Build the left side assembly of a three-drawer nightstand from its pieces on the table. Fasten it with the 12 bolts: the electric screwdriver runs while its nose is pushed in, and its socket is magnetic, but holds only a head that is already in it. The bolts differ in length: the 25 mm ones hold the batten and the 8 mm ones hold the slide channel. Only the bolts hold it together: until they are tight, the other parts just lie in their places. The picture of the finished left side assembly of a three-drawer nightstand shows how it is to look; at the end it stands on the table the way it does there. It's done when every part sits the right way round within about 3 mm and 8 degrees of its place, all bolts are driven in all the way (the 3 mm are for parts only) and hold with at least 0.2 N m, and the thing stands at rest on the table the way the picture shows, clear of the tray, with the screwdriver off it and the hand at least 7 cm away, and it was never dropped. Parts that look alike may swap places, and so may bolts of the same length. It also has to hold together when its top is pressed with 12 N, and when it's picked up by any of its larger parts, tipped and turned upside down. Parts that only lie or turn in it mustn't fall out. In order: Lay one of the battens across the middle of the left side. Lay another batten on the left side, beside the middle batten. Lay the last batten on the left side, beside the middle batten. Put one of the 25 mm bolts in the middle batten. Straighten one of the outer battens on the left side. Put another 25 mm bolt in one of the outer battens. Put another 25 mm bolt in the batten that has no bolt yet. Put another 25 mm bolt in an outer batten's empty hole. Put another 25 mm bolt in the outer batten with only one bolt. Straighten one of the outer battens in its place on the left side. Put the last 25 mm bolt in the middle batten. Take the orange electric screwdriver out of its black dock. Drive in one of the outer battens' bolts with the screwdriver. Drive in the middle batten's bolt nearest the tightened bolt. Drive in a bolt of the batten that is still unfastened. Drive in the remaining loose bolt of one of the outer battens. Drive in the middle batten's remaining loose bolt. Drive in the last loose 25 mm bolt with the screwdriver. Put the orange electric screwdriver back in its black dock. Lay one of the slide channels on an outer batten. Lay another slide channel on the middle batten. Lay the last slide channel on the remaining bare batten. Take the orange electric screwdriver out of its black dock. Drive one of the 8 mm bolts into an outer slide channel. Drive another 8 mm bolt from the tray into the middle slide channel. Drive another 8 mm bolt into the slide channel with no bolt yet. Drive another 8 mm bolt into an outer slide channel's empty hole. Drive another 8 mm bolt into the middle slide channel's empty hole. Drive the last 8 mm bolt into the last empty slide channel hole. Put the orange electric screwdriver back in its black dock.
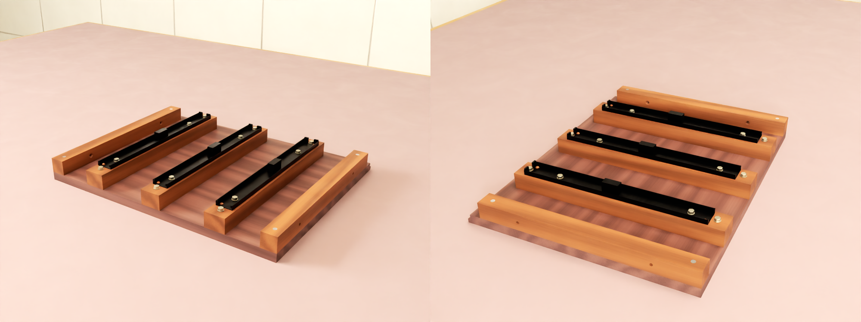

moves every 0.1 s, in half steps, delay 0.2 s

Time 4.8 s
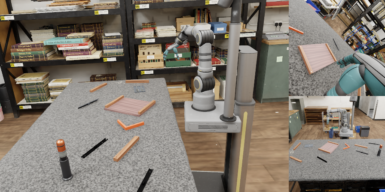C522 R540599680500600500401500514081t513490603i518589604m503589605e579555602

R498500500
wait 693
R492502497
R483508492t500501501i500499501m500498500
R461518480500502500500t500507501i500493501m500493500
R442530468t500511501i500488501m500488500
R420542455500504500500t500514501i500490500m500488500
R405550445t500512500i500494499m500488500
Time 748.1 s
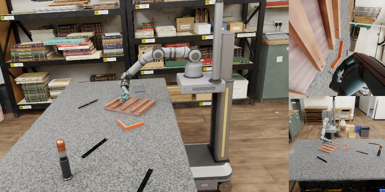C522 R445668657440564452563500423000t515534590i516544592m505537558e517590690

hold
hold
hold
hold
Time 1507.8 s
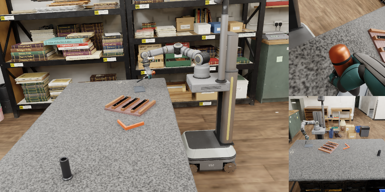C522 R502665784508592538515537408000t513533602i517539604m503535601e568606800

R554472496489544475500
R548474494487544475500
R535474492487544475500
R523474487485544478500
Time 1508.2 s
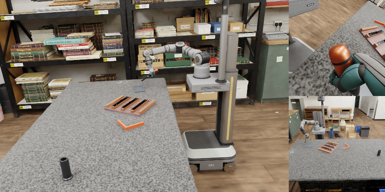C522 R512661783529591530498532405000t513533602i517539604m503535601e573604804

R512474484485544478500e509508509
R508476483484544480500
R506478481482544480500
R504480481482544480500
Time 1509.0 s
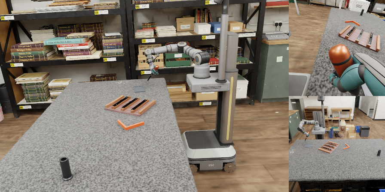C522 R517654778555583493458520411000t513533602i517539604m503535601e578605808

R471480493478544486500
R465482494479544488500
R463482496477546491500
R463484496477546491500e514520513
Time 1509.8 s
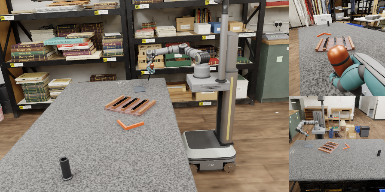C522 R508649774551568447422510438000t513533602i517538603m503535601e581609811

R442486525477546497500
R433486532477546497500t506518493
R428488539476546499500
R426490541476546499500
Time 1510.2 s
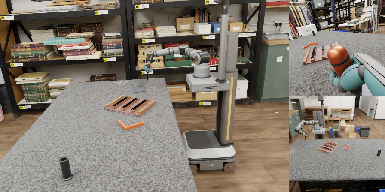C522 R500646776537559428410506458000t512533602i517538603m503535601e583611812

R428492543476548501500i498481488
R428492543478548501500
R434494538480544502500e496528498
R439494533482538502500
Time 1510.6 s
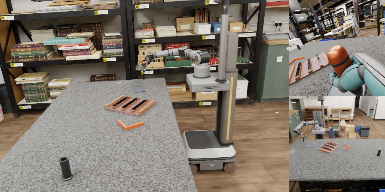C522 R488645782518548414402503481000t512533602i517538603m503535601e581615812

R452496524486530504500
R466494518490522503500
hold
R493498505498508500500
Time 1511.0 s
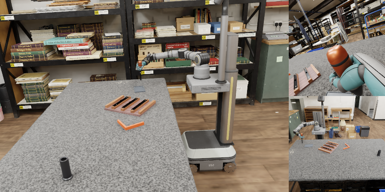C522 R479644787500539408400501500000t512533602i517538603m503535601e580619811

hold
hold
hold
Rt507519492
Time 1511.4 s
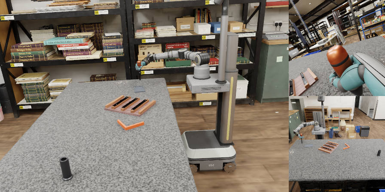C522 R477644788496537407400501505000t512533602i517538603m503535601e581620811

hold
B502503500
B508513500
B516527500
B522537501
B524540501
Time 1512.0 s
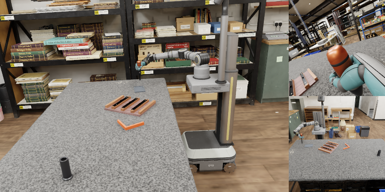C522 R476644787495537407400500505000t513533602i517538603m503535601e580620809

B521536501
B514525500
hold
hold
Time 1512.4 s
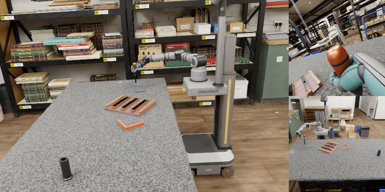C522 R466644770496538407400501505000t513533602i517538603m503535601e570620794

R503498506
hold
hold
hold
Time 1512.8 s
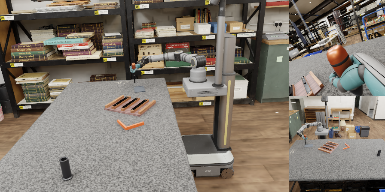C522 R465644768496537407400501505000t513533602i517538603m503535601e569620792

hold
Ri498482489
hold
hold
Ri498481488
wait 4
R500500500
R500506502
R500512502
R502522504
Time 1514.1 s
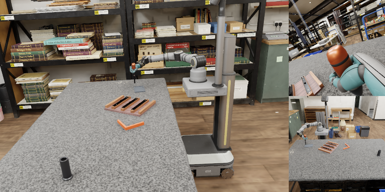C522 R465644768496537407400501505000t513533602i517538603m503535601e569620791

R502526502502500500500
R502528504
R502524502
hold
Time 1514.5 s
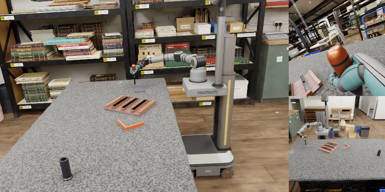C522 R465647768496538407400501505000t513533602i517538603m503535601e569622791

hold
hold
hold
hold
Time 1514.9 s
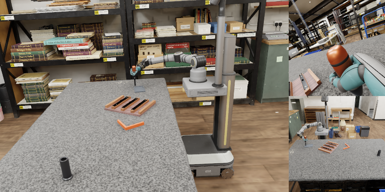C522 R465650768496538408400501505000t513533602i517538603m503535601e569623791

hold
hold
Ri498482489
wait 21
Rt507519491
hold
hold
R500500502t507518492
R498502504500500500500
R495502511496500500500
R494504517492500499500
R490504521488500499500
R489506525486500500500
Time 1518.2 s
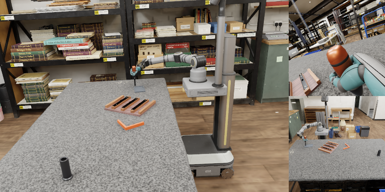C522 R465651769496537407400501505000t513534602i517539604m503535601e568623791

R491506523486500500500
R492508519488500499500
R495504513
hold
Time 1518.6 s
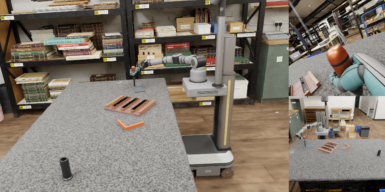C522 R463651772496530405400501505000t513534602i517539604m503535601e564627788

hold
hold
hold
hold
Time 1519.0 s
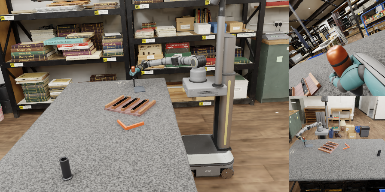C522 R463652774496527404400502505000t513534602i517539604m503535601e562629787

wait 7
R500500498
hold
R500502496i498481488
R500504498
R498504498
R498504498
R498504498
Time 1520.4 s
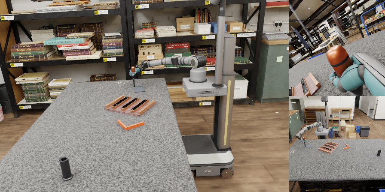C522 R463653774496527404400502505000t513534602i517539603m503535601e562629787

R498504498
R500498500
hold
hold
hold
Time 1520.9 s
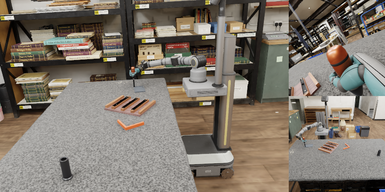C522 R462653773496527404400502505000t513534602i517539603m503535601e561629786

hold
hold
hold
hold
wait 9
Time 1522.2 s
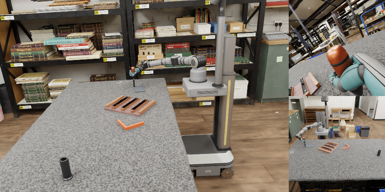C522 R462653773496527404400502505000t513534602i517539603m503535601e561629786

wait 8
Rt506518492
hold
hold
hold
hold
hold
hold
hold
R502498500
hold
R506496501
R510496503
R512496503
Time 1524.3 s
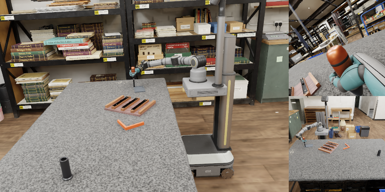C522 R463653773496527404400502505000t513534602i517539603m503535601e562629787

R514498502
R512498503
hold
hold
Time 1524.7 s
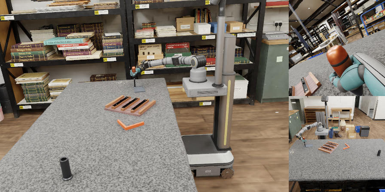C522 R465653774496527404400502505000t513534602i517539603m503535601e564629788

R502498500
hold
hold
hold
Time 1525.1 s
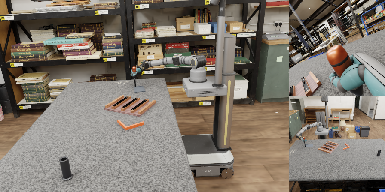C522 R465653774496527404400502505000t513534602i517539603m503535601e565628789

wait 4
R500500500
R502502500
R502504500
R502504500
R500498500
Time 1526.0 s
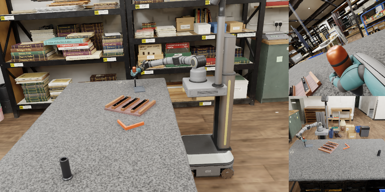C522 R465653774496527404400502505000t513534602i517539603m503535601e565629789

hold
hold
hold
hold
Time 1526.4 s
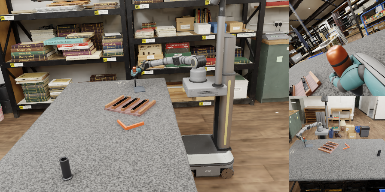C522 R466653774496527404400502505000t513534602i517539603m503535601e565628789

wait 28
R500498500500500500500
R500500500
R498500500500508500500t507518492
R494502501500522500500
R492502503500536500500
R492500503500542500500
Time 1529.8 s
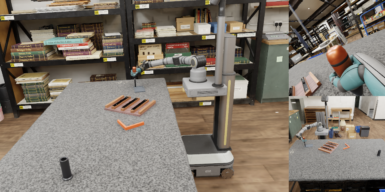C522 R465653774494527404400502507000t513534602i517539603m503535601e565629789

R492500503500546500500
R490500503500546500500
R490502503500548500500
R490500503500546500500
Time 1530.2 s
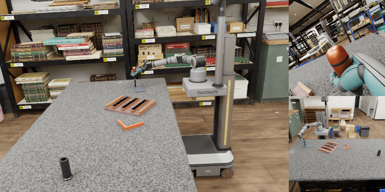C522 R463653775473527407404502528000t513534602i517539603m503535601e575627794

R493500505500546500500
R493500505500546500500
R493500507500548500500
R493500507500548500500
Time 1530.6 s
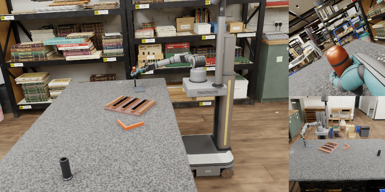C522 R461653776451527417414502551000t513534602i517539603m503535601e582626797

R493500507500548500500
R493500507500546500500
R493500507500546500500
R493500507500546500500
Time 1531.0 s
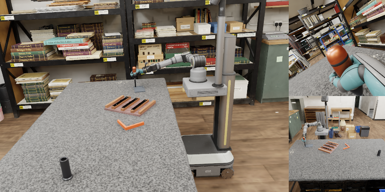C522 R460653777432527432430502571000t513534602i517539603m503535601e586625798

R493500509500546500500
R495500509500546500500
R495500509500548500500
R495500509500548502500
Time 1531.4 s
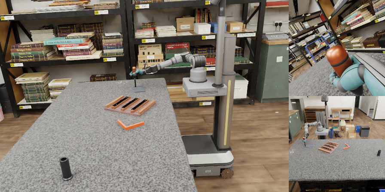C522 R458653779417527451450502586000t513534602i517539603m503535601e585625797

R495500509500548502500
R497500510500546500500
R497500510500546500500
R497500510500546500500t507519492i498479488m501498499
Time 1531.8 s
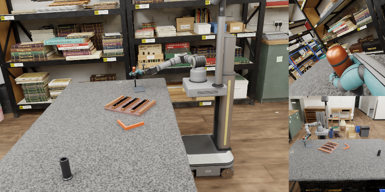C522 R458653781407527474473501596000t513534602i517539603m503535601e580627796

R497500510500548500500
R499500510500548500500m500497499
R499500508500548500500
R501500510500548500500t505519492m499498499
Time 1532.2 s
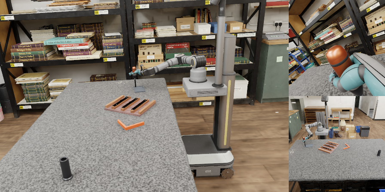C522 R457653784404527497498502600000t514533602i517540604m505535601e573628793

R501500510500548500500
R501500510500548500500
R501498510500546500500
R503500508500546500500
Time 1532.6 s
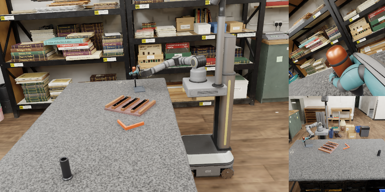C522 R458653786406527522523502597000t514533602i517540604m504534601e564630788

R503500508500546500500
R505500507500548500500
R505500505500538500500
R504500504500526500500
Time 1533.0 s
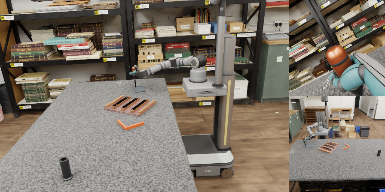C522 R458653788414527544546502589000t514534602i517540604m504534601e555631781

hold
hold
hold
hold
